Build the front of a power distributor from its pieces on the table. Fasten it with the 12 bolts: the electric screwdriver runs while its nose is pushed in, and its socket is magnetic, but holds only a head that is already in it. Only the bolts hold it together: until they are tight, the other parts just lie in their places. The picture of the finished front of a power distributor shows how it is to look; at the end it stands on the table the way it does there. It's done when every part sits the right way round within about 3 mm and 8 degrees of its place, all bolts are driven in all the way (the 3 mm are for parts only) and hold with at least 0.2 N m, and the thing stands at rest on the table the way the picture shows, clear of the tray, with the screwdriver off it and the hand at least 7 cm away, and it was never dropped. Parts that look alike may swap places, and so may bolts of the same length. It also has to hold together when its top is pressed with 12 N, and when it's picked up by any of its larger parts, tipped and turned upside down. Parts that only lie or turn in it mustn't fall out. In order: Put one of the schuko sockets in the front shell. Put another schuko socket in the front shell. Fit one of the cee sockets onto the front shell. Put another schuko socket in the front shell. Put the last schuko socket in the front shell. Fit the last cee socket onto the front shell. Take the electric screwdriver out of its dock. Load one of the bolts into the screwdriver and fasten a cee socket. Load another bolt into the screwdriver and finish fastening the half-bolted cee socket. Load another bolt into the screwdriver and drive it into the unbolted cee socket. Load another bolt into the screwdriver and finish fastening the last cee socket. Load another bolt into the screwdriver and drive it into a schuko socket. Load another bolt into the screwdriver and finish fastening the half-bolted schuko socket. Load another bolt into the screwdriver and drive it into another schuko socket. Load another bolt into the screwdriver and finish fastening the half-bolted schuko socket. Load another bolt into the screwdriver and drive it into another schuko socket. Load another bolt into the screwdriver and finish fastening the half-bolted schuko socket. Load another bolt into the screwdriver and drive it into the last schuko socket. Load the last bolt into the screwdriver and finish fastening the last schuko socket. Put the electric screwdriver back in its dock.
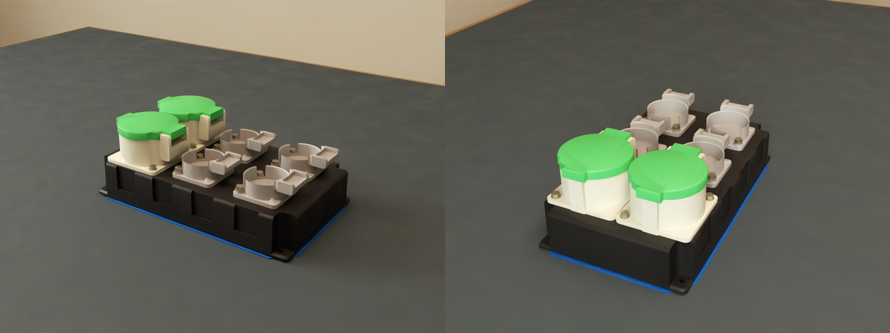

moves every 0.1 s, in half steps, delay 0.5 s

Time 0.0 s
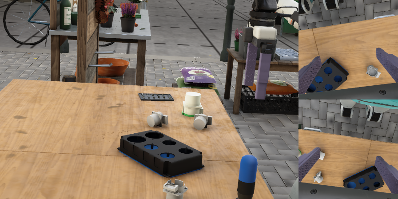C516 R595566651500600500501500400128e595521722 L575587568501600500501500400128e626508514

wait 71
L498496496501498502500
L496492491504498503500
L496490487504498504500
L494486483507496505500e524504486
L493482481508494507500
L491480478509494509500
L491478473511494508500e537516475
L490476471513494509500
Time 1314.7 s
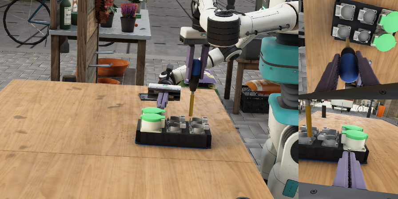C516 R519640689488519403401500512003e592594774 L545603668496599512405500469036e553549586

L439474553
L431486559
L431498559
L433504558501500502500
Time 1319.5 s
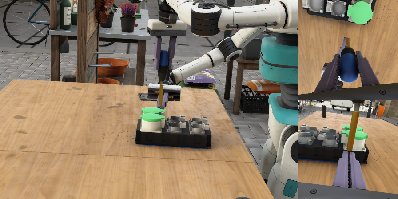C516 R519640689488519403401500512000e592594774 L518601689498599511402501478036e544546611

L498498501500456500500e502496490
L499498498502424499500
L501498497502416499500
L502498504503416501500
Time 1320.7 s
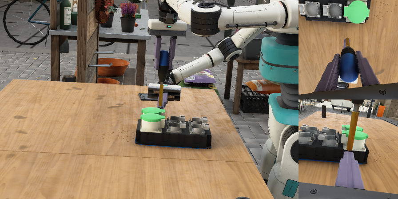C516 R519640689488519402401500512000e592594774 L518601689499599511400500492036e544546611

hold
hold
L500496500
L500488500500498500500
L499480503500494500500
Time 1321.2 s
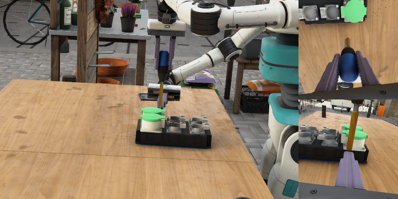C516 R519640689488519403401500512000e592594774 L518601689499599511400500493036e544546611

L497480508502486499500
L498486514502476499500
L499488516503472501500
L497490513503474501500
L498492505503484501500
L499496503500494500500
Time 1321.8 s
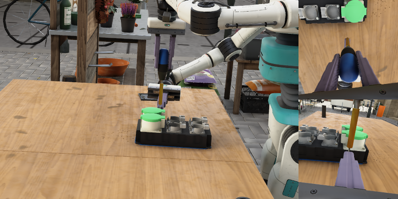C516 R519640689488519403401500512000e592594774 L518599689499599511400500491036e544545611

hold
hold
hold
hold
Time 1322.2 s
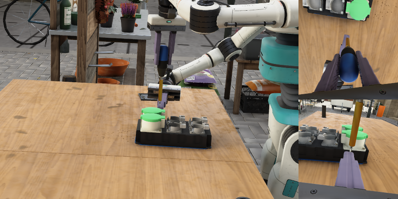C516 R519640690488519403401500512000e592594774 L517597692497599511404500472036e543544614

hold
hold
hold
hold
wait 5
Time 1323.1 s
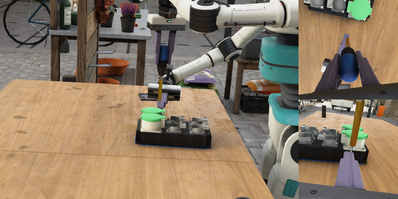C516 R519640689488519403401500512000e592594774 L517597692497599511405500470036e543544614

hold
hold
hold
hold
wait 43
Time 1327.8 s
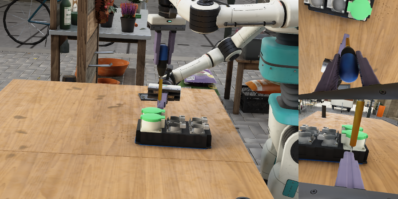C516 R519640689488519403401500512000e592594774 L517597692497599511405500470036e543544614

hold
hold
hold
hold
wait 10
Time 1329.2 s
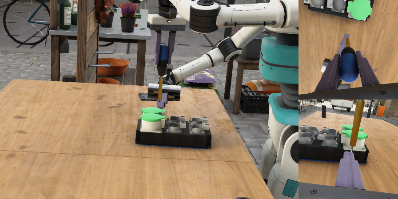C516 R519640689488519403401500512000e592594774 L517597692497599511405500470036e543544614

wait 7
R500500500500500500514
R500500500500500500511
hold
hold
hold
hold
R501498502 L502496499
R502496508 L503490496
R504494516502500504500 L506482490502498499500
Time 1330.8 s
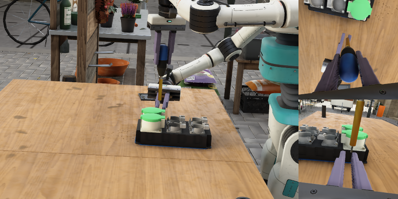C516 R519640690488519403401500512014e592594774 L517597692497599511405500470036e543544614

R503494525505498511500 L514478475503498496500
R501494529509496518500 L524476454504500496500e509492446
R501494529512492525500 L536480433507500492500
R501494529514490529500 L545486420509500491500
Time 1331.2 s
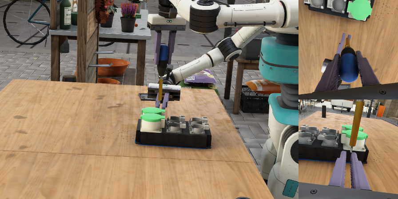C516 R519639690488519402401500512011e592594774 L517596692497599511405500470036e543544614

R501494529515490530500 L550496413510500488500
R501498529515490530500 L550502413510500488500
R502498530516488532500 L550510415507500488500
R501496529516488532500 L544520422505500488500
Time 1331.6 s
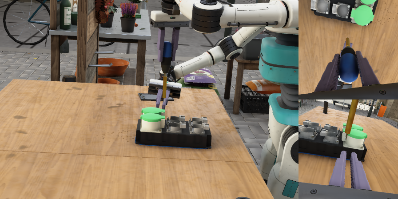C516 R519638695488523403401490510011e593593779 L521592685499599514405503469036e544543607

R501498529517488530500e501478520 L536530438505500491500
R501498529517486530500 L523536457504500494500
R501498529515484530500 L514538478
R502500530514484529500 L505534493
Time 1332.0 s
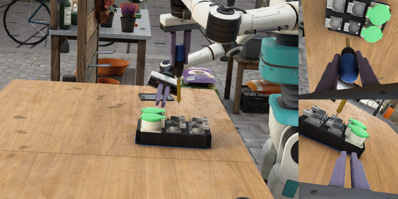C516 R519638701489531406406467499011e594590784 L532592666506597522406513469036e553546586

R502500530516484528500 L499522498
R502500530516484528500 L500512500
R501500529514482529500
R501500529514482529500
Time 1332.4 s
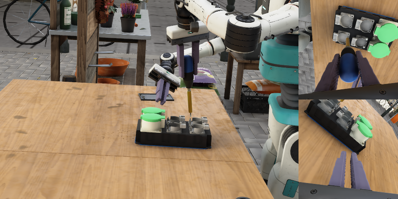C516 R519637708490541409417446485011e595586788 L538599654511596525407519470036e564549572

R502502530516482528500
R502502530516480528500
R501500529515480526500
R501500529515480526500
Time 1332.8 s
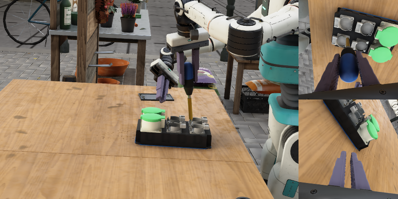C516 R520637715491549413433433468011e595584792 L539604654512596525407519470036e565551571

R502502530515478526500
R502502530514478524500
R499502530514478524500e496482511
R501502529514476524500
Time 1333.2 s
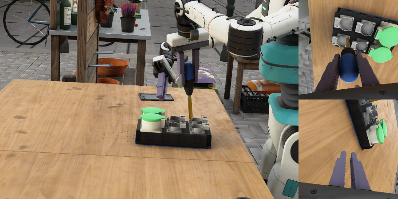C516 R520637721492557418455425452011e596581794 L539603654511596525407519470036e565551571

R502502530514476524500
R502502530514476524500
R502504530515474522500
R501504529515474522500
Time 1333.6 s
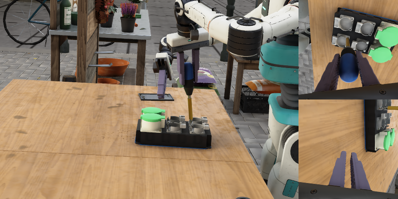C516 R520638728493565424478425438011e596579796 L539603654511596525407519470036e565551571

R501504529513474522500
R502504530514474520500
R500504531514472520500
R500506531514472520500
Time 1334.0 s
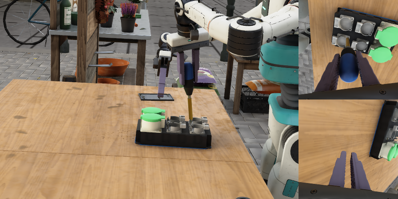C516 R520638734494571430504430428011e596576798 L539603654511596525407519470036e565551571

R503506532514472520500
R502504530513472518500
R500504531513470518500
R500504531512470516500
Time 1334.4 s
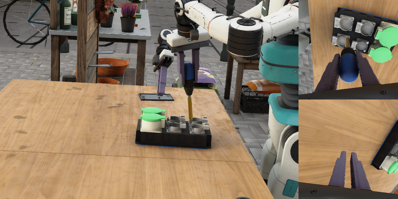C516 R520639741496578437529441425011e595574799 L539603654511596525407519470036e565551571

R500506531512470516500
R501506529512470516500
R502506530514470515500
R502506530514468515500
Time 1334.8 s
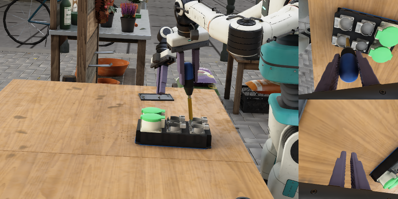C516 R520640747497583445553455429011e595572800 L539603654511596525407519470036e565551571

R502506530513468513500
R503506532512468512500e496486504
R502506530512468512500
R500508531512468512500
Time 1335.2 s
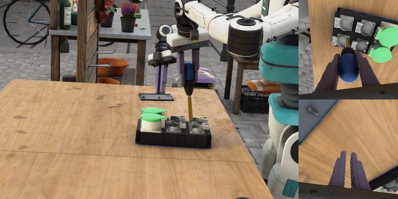C516 R520641754498588452573469440011e594570801 L539603654511596525407519470036e565551571

R501508533512468512500
R502508530512468510500
R502508530513466509500
R502510530512466507500
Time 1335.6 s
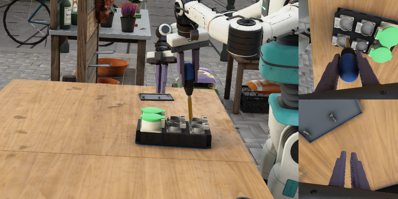C516 R521643761500592461589482457011e594568801 L539604654511596525407519470036e565551571

R500510531511466508500
R500510531511466508500
R501510529512470505500
R501510524511474504500
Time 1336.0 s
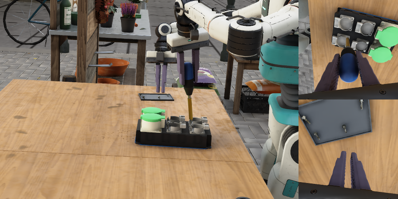C516 R521644768500595470598493480011e593567802 L539603654511596525407519470036e565551571

R501506515506482504500
R501504511504490503500
hold
R500500500500498500500
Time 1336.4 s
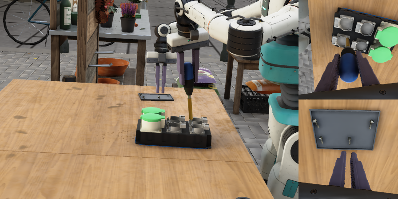C516 R521647774502598478600499505011e592566802 L539603654511596525407519470036e565551571

hold
hold
hold
hold
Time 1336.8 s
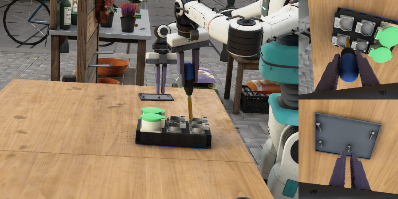C516 R521648778502599483599501517011e592566801 L539603654511596525407519470036e565551571

hold
hold
hold
hold
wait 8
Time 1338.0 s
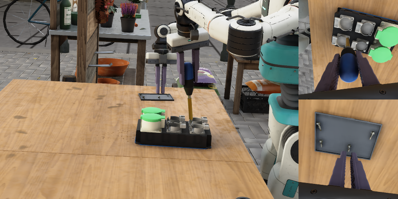C516 R521648777502598483598501518011e592566801 L539603654511596525407519470036e565551571

hold
hold
hold
hold
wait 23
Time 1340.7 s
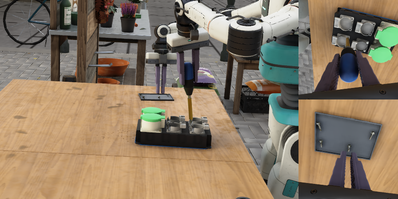C516 R521648777502598483598501518011e592566801 L539603654511596525407519470036e565551571

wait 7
R500506500 L500500500502498499500
R500514500 L500504500
R502520499500498500500 L500504500
R502524499 L500504500
R500522500
R498516501 L499500498
R500510500
R500504500500500500489 L499500498
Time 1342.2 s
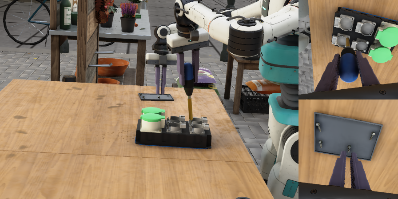C516 R521649777502598483598501517011e592567801 L539604654512596526407519469036e565552570

R500502500 L500498500499502503500
L502498504496502504500
L512496512491500509500
L520496519486500516500
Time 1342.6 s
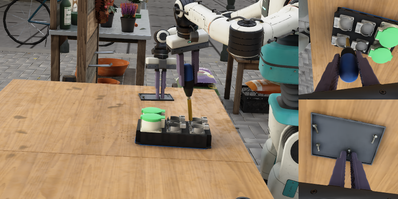C516 R521654777502598483598501518011e591568800 L538605654512596526407519469036e566552570

L525498523483502520500e472488529
L525498523484502517500
L514498515491502509500
hold
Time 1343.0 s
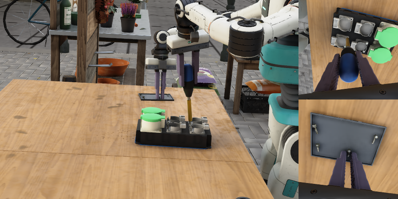C516 R521654777502598483598501518011e591569799 L539605654510596524406518470036e565552571

hold
hold
hold
hold
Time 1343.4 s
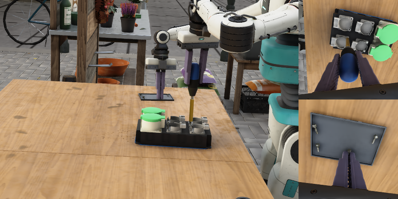C516 R521654777502598483598501518003e591569799 L544605658498599513405502469036e560550577

L502500499
L502508499
L502512499
L504512498
L504512500
L504510500
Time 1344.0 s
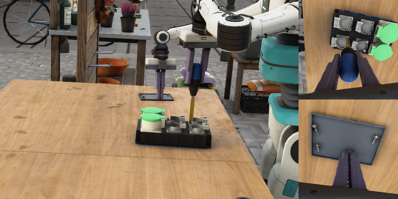C516 R521654777502598483598501518003e591569799 L544605659497599512405501470036e559550578

hold
hold
hold
L502508499e501514502
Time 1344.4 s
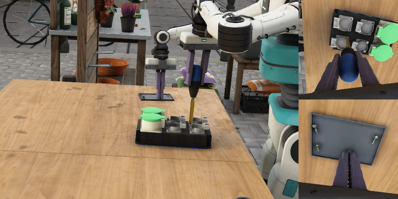C516 R521654777502598483598501518003e591569799 L544606659496599512405500470036e559551577

Re499496503 L502510499
L502512499
hold
hold
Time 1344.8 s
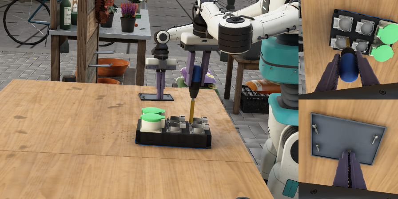C516 R521654777502598483598501518003e591569799 L545607659496599512405499470036e560551577

L504510500
hold
L504512498
hold
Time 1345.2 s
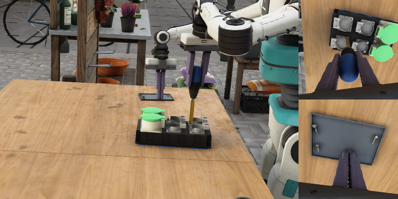C516 R521654777502598483598501518003e591568800 L544607659496599512405500470036e560552577

hold
L502512499
hold
hold
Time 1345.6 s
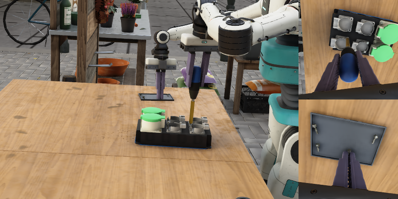C516 R521654777502598483598501518003e591568800 L544607659496599512405499470036e560553577

L504512500
hold
hold
R500496500 L502512499
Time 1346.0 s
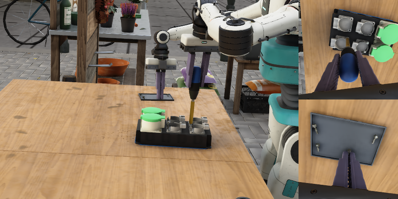C516 R521654777502598483598501518003e591568800 L544608659496599512405500470036e560553577

R502490499
R500478496499498503500 L504512498
R499468489500494504500
R498466479498488510500 L504512498
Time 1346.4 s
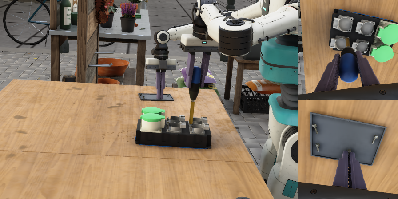C516 R521654777502598483598501518003e591568800 L544608659495599512405499470036e560553577

R501472466496482515500
R502480459495476521500
R499482453494474523500 L504512500
R498484452495474525500 L504514500
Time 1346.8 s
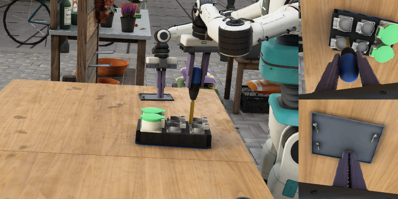C516 R521652777502598483598502519003e592567801 L544608659496599512405500470036e560553577

R500488451496474524500
R500490451498474523500
R502490450499474525500
R501490453500476527500
